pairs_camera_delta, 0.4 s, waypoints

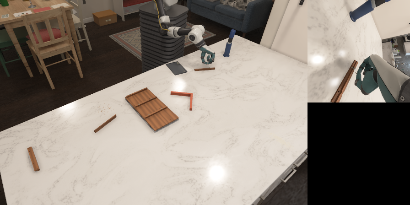R 370 -258 1464, 0 97 24, 99 -4 14, 0, tips 18 40 106, 19 53 108, 7 43 72, -10 40 64, -21 39 58. Base. Camera 832, -1 -74 -67

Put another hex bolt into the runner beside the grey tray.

position x=-2 y=+1 z=+0 rotation rx=-1.7 ry=-0.1 rz=-0.5 grip=+1 thumb thumb_x=+0 thumb_y=+0 thumb_z=-1 index index_x=+0 index_y=-1 index_z=-1 middle middle_x=+0 middle_y=+0 middle_z=-1 ring ring_x=+0 ring_y=+0 ring_z=+0 little little_x=+0 little_y=+0 little_z=+0 | base forward=+0 left=+0 turn_left=+0.0
